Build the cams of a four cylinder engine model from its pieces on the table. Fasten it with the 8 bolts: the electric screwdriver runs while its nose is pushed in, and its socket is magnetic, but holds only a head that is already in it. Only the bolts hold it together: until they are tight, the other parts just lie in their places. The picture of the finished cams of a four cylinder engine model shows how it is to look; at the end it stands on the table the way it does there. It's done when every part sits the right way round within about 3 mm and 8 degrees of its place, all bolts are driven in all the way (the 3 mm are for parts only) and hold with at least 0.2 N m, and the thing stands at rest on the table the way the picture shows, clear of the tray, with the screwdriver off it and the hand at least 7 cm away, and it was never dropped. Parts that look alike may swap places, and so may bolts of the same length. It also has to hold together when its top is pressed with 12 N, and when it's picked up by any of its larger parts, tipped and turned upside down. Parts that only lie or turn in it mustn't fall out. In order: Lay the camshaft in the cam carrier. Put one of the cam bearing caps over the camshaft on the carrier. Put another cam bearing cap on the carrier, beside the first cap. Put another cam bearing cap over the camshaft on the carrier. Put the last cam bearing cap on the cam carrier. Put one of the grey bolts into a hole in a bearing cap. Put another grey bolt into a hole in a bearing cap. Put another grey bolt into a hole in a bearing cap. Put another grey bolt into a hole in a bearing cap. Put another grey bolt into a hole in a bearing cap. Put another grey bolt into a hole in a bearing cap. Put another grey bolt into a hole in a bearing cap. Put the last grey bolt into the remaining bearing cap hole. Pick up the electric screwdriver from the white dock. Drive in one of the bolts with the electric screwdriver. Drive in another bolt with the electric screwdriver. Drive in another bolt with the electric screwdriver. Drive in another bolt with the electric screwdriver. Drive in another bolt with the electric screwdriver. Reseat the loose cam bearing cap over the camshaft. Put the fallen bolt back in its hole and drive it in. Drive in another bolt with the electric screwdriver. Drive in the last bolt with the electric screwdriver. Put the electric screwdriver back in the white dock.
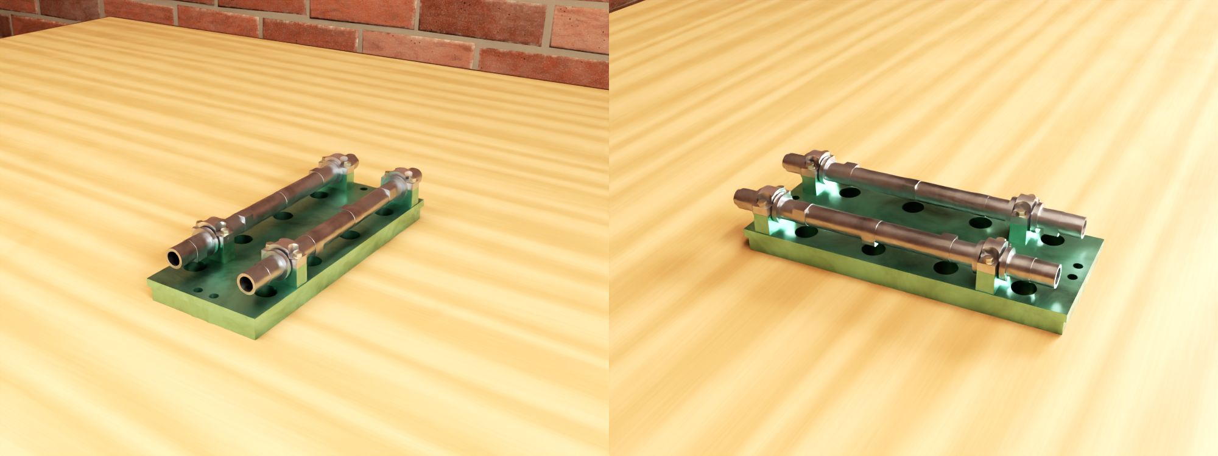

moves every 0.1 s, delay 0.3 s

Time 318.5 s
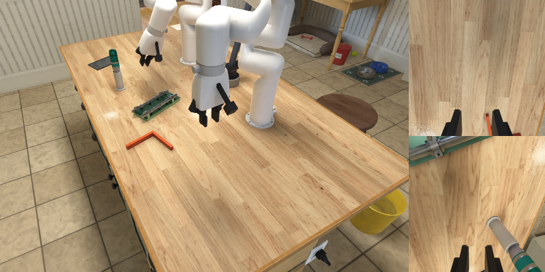C542 R433660557459591505420467450018e487559645 L507635414500600500417500445034e567559502

R475495521489515500500
R476495521489515500500
R476496522489515500500
R476497521488514501500
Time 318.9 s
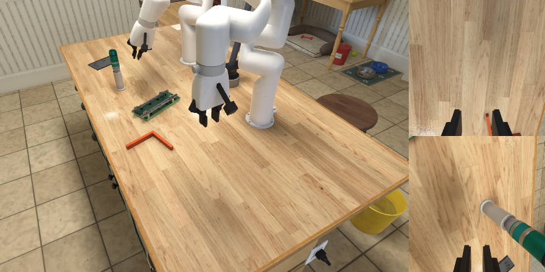C542 R423656567460592499411461476013e491560655 L507635414500600500417500445034e567559502

R475499521489514501500
R475500520489514500500
R475502521488515500503
R476503521489514501500
